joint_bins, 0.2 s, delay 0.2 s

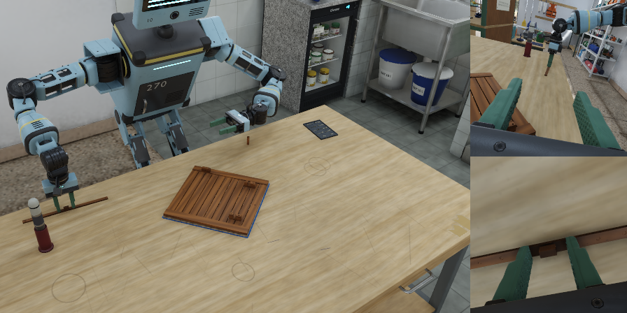R joints 116 87 -108 93 -91 69 13, 407 -579 19, 0 0 -100, -12 -99 0, 40. L joints 74 49 -66 109 -27 35 -93, 447 43 167, 0 -100 0, -100 0 0, 60. Torso joints 381. Base. Camera 1790 -829 1143, -67 48 -57, 57 82 3

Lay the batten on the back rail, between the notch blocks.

128 128 128 128 128 128 128 4 128 128 128 128 128 128 128 139 128 128 128 128
